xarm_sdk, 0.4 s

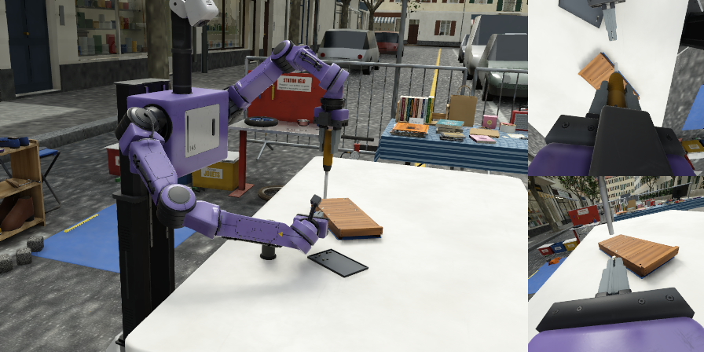R 539 12 849, -13 99 -7, 99 13 0, 2. L 529 88 1047, -1 0 -100, -98 19 1, 29. Base. Camera 1028 -1365 1392, -42 86 -28, 89 45 3
right.set_servo_cartesian([539.0, 11.7, 849.2, -178.4, -85.8, 95.7])
right.set_gripper_position(17)
left.set_servo_cartesian([528.9, 87.7, 1047.2, 179.6, 0.2, -101.1])
left.set_gripper_position(267)
base.move(0.0, 0.0, 0.0)

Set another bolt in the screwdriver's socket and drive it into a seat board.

right.set_servo_cartesian([538.9, 11.7, 849.2, -178.3, -85.7, 95.6])
right.set_gripper_position(0)
left.set_servo_cartesian([540.4, 28.2, 1050.9, 179.9, 0.0, -101.1])
left.set_gripper_position(0)
